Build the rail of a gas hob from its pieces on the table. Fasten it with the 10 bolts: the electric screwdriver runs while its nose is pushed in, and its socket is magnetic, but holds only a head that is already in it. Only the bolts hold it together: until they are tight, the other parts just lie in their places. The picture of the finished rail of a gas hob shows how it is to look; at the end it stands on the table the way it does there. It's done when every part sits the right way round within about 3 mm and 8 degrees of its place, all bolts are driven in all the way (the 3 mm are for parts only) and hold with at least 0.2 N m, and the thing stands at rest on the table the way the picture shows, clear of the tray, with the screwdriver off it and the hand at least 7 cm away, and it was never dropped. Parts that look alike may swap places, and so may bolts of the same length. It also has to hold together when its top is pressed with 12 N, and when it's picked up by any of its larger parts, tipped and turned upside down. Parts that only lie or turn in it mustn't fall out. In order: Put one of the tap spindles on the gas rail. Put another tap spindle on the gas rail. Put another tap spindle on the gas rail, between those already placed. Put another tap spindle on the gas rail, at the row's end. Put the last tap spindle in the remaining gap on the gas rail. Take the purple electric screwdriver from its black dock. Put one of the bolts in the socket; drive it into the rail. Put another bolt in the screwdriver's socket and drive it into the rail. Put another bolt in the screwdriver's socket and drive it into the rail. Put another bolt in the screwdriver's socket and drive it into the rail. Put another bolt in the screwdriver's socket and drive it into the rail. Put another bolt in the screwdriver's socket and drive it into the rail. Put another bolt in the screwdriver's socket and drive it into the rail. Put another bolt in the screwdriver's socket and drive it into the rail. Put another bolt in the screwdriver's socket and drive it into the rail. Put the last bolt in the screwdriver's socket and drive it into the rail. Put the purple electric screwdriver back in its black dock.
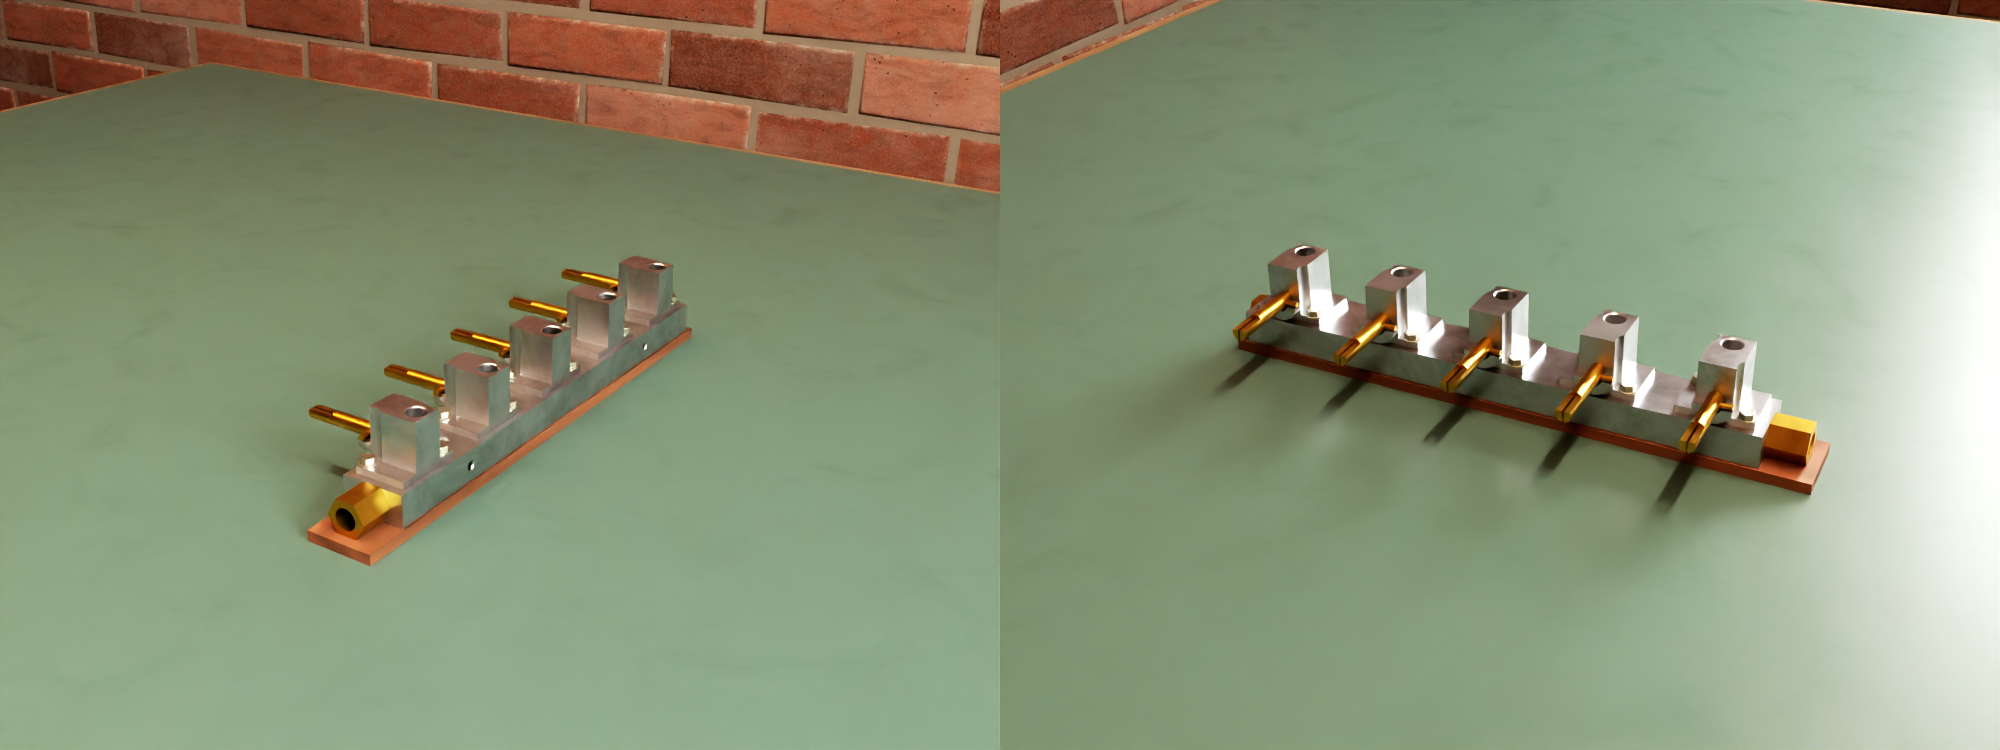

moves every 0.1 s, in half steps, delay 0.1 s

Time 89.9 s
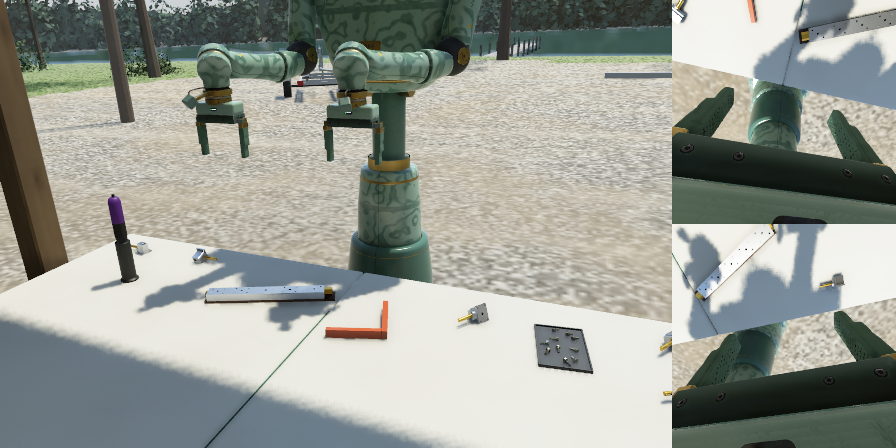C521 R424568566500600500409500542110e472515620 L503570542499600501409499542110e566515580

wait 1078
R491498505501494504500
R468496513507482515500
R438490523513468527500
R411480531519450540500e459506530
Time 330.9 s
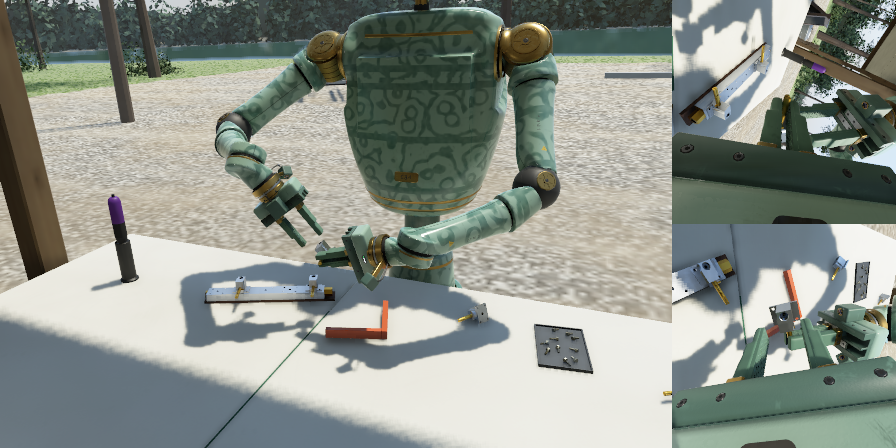C521 R480604510559580496579441485038e428555582 L483612500412526540471404498006e596577503

hold
hold
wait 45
R506506500
R515516501
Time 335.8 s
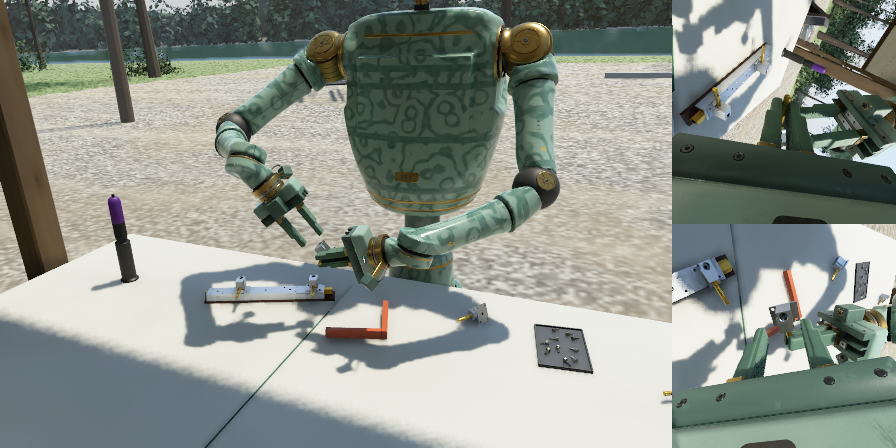C521 R480604510559580496579441485038e428555582 L482612500412526540471404498006e596577503

R521524501
R521526499
R518522498
R515518499
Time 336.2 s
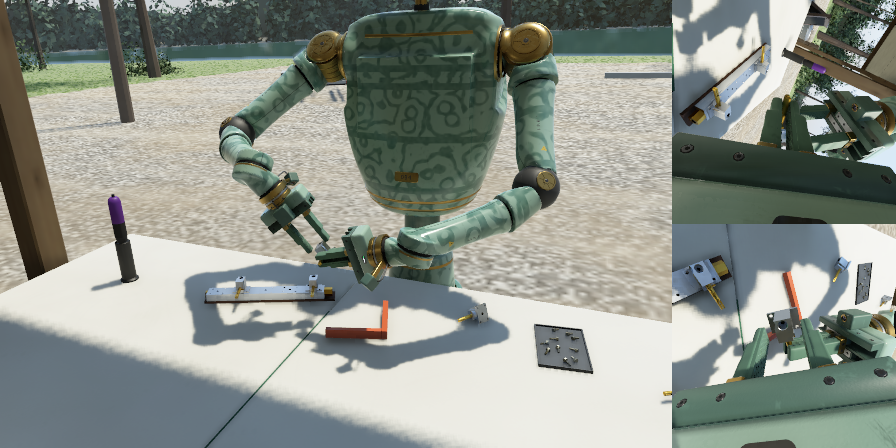C521 R484608509559580496579441485038e430558581 L482612500412526540471404498006e596577503

R508512499
R506508500
R506504500
hold
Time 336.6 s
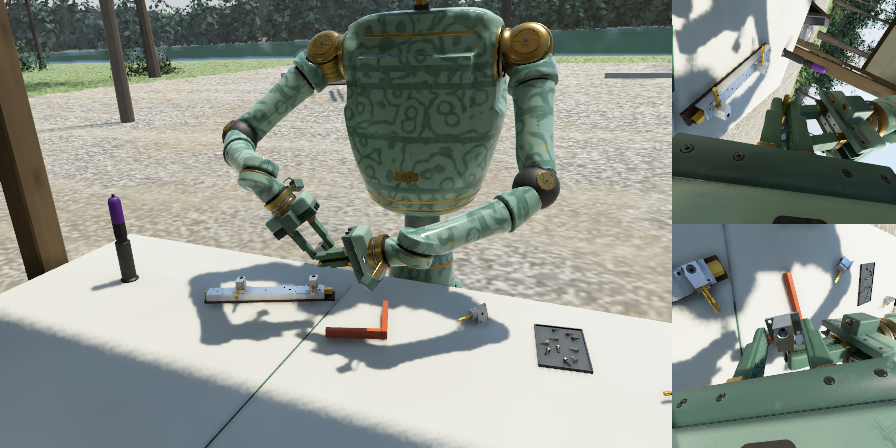C521 R486612509559580496579441485038e432560581 L482612500412526540471404498006e596577503

hold
R500500500500500500462
hold
hold
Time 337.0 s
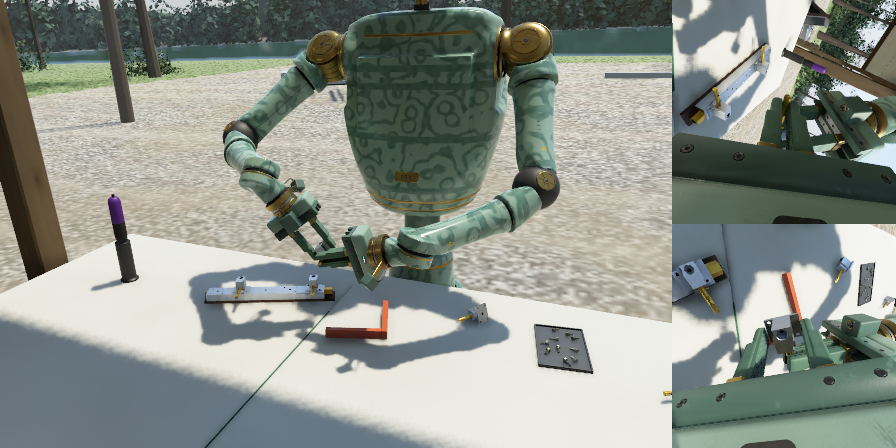C521 R486612509559580496579441485037e432561581 L482612500412526540471404498006e596577503

hold
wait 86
L501498502500500500519
hold
hold
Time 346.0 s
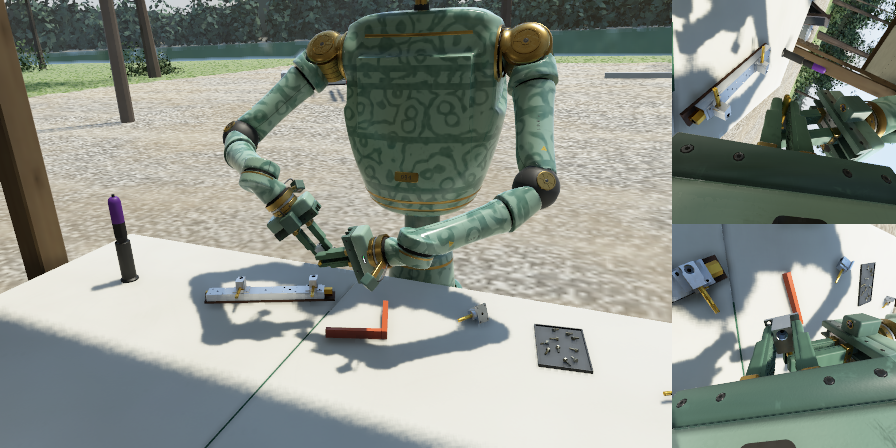C521 R486612509559580496579441485019e432561580 L482612500412526540471404498008e596577503

hold
hold
L509498497
L520494491
L542492482495502497500e539486479
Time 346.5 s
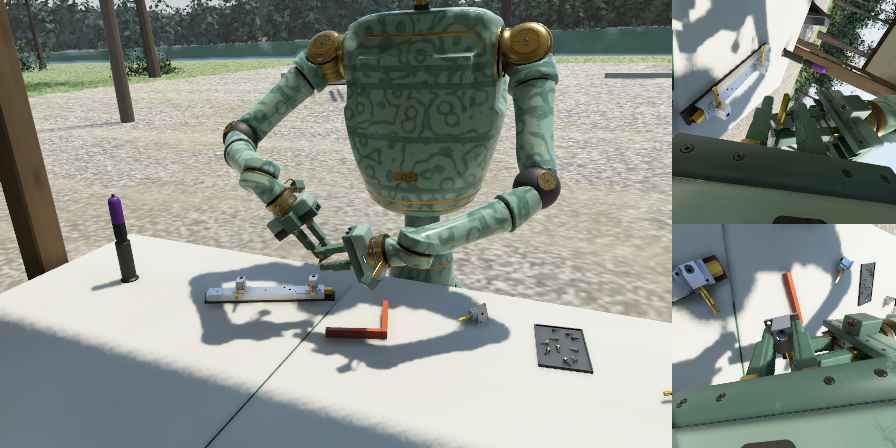C521 R486612509559580496579441485019e432561580 L483612500412526540471404498025e597577503

R501500502 L566492472489504491505
R486504509498498507500 L584496462480508485500
R466510520499498515500 L593504457475510481497
R446518535499496523500 L596508453474512479500
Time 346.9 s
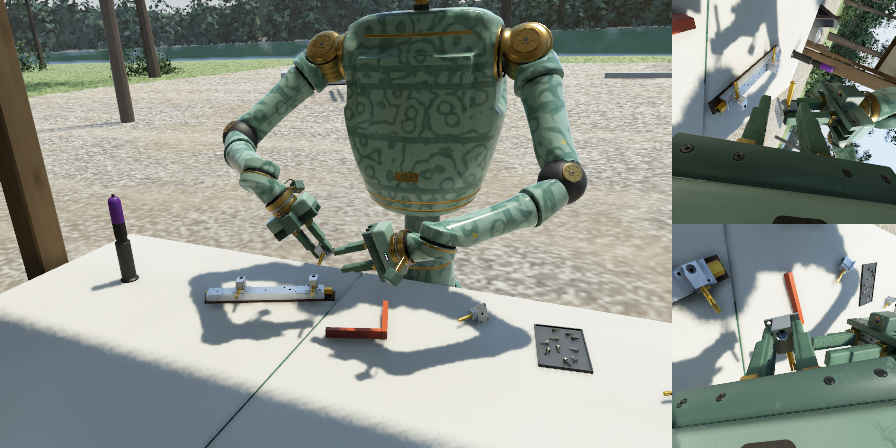C521 R485612510558582496580442486019e432560581 L496610494415535540465407507030e609572497

R427524547499494530500 L601512454474514479500
R418528550501494534500 L601514454472516480500
R418532550501492534500 L601514454472518480500
R419536548501492534500 L601514454474518479500
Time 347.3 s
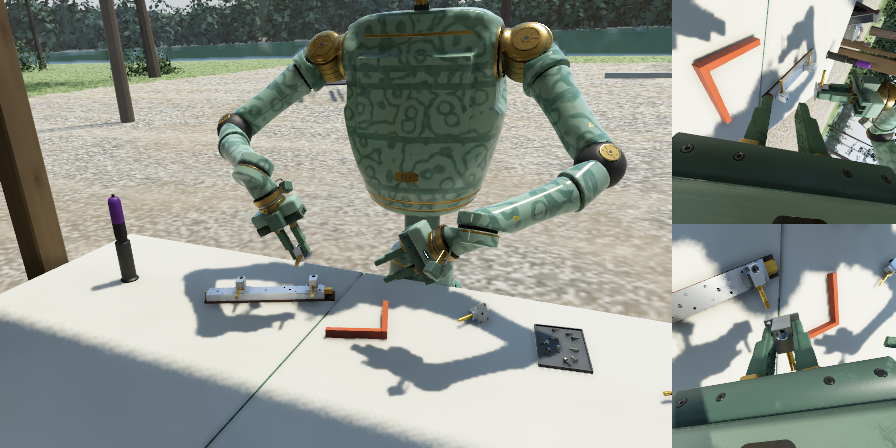C521 R470618519540592497591460489019e427556589 L517613484425555538453417529027e623563491

R419540548501492535500 L602514452474520479500
R426550543501492535500 L602516452474522479500
R434560536501494535500 L600518452475522481500
R455560523501496529500 L602518452477522480500e532464494
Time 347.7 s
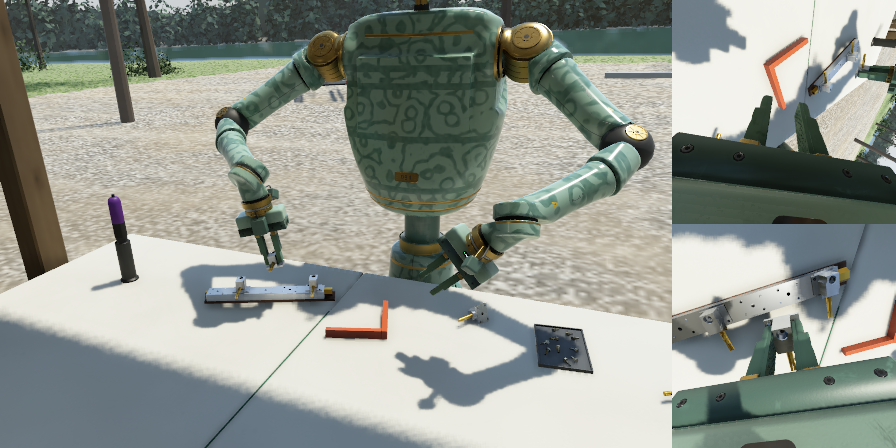C521 R453627529515599499599485495019e425554596 L539616474440572535448432551027e632554489

R480554511500496519500 L601518450477522480500
R495544504499498511500 L601518448479524480500
R501532502 L601518450479524480500
R502520499500500500500 L602516452480524479500
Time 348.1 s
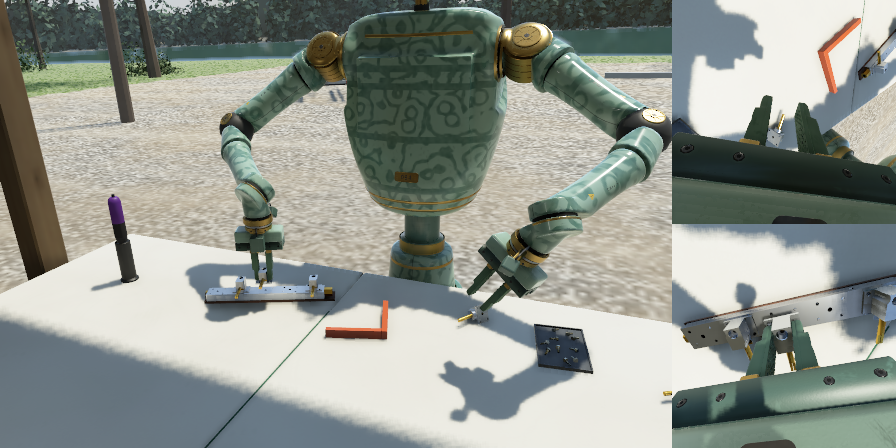C521 R447639532500600500600500497019e427558597 L561620463456585530450450570027e639548489

R500510500 L602516452482524477500
R500504500 L600516452482526477500
L600518452482526478500
L602520452484526476500
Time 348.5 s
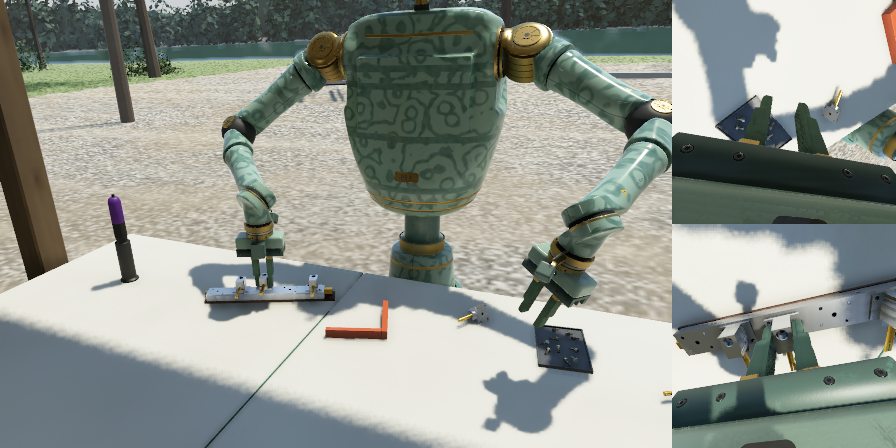C521 R447642532500600500600500497019e428559596 L582624453476594523458468585027e642545489

L600520452486524475500
L602522452486524475500
L602522452487524473500
L603526454489524472500
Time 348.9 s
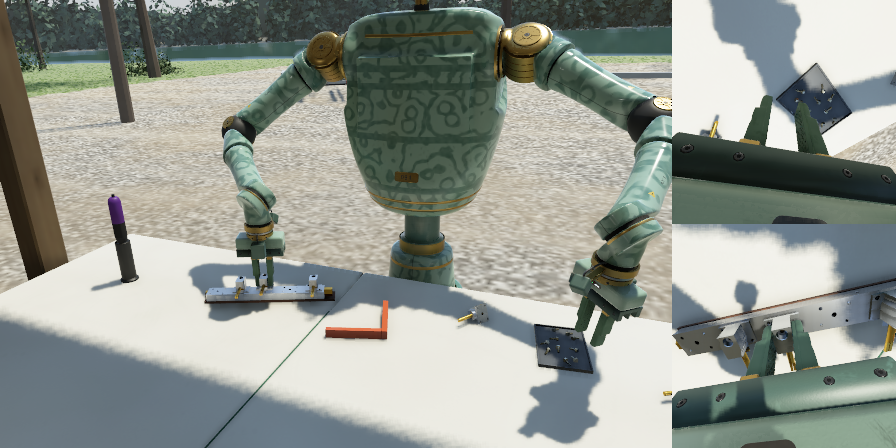C521 R447642532500600500600500497019e428559596 L604628442495599515470484594027e643544489

L599530455489524472500
L590536460489522474500
L573536467492518475500
L550534479494514481500
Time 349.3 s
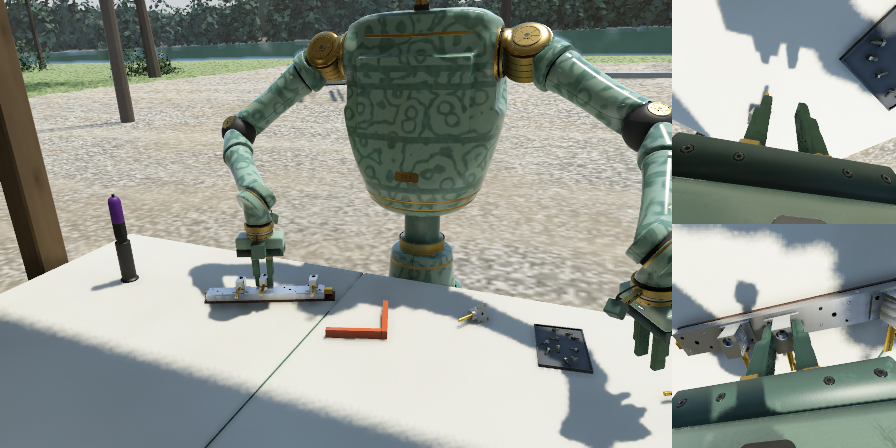C521 R447642532500600500600500497019e428559596 L626635433517598507485496599027e640546488

L524530490494508489500
L509522497
L504512501
L501506502
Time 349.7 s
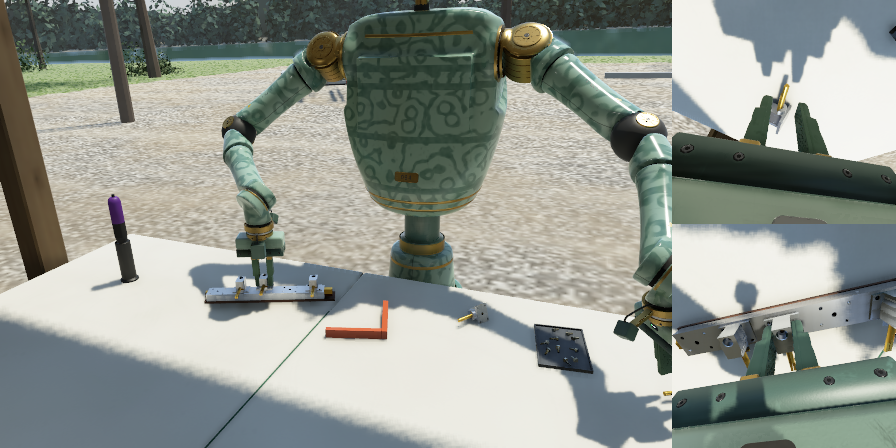C521 R447642532500600500600500497019e428559596 L633641430526597503492499600027e635550488

hold
hold
hold
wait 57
L502502499
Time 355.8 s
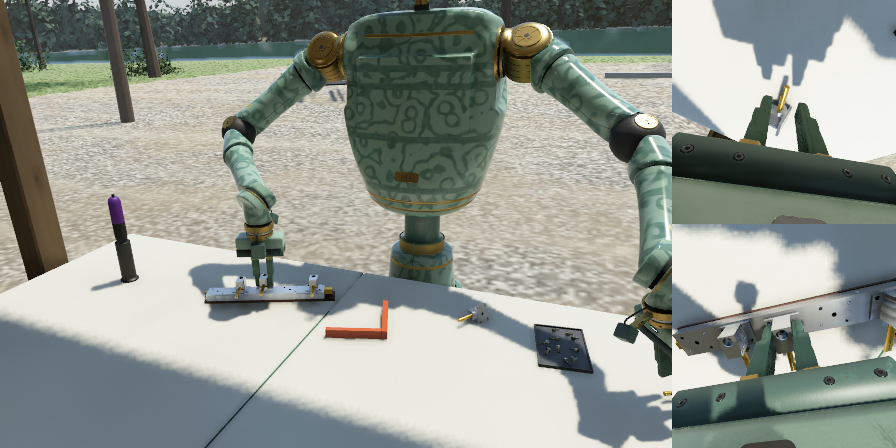C521 R447642532500600500600500497019e428559596 L633642430526597502492500600027e635551488

R501502502 L504514501500502500500
R503506501 L506524500
R502506499 L508526499
L506522500
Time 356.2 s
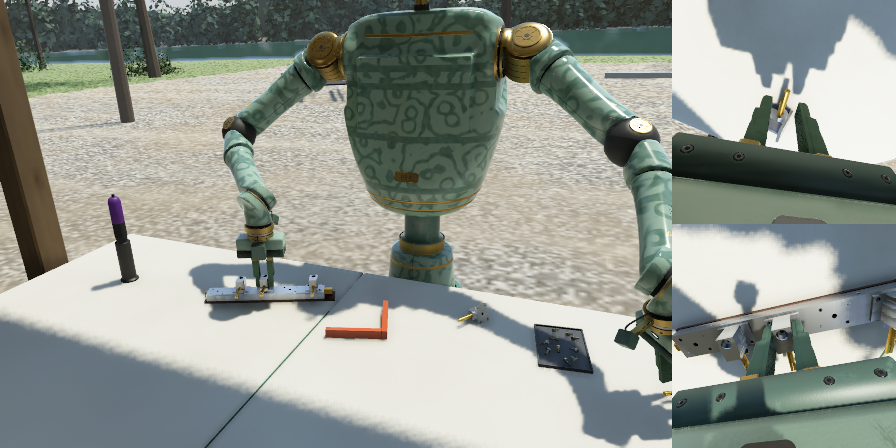C521 R447643532500600500600500497019e429560596 L634646430526597502492500600027e632552488

R500500500 L504516501
R501500502 L504510501
L503506501
R501500502 L500504500500500500472
